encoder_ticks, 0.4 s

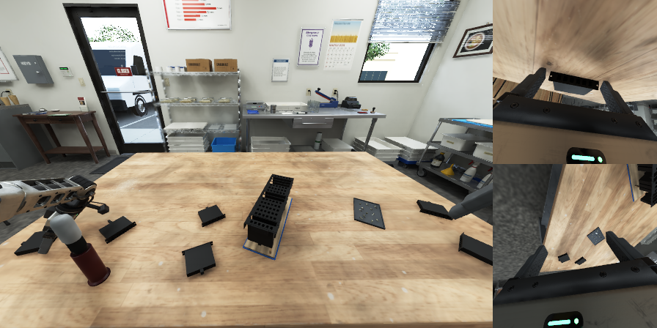R joints 124 78 -87 134 -81 97 -84, 347 -282 294, 42 0 -91, 58 77 27, 110. L joints 86 65 -126 44 -100 70 -71, 346 731 17, -31 51 -80, -85 -52 0, 103. Torso joints 335. Base. Camera 129 22 478, 87 22 -45, 24 -97 0
3458,2932,1055,3570,1130,3150,1097,110,3028,2788,613,2544,913,2847,1246,103,335,0,0,2048

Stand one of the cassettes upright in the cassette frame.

3458,2932,1055,3570,1130,3150,1097,110,3030,2788,613,2545,912,2848,1246,80,335,0,0,2048
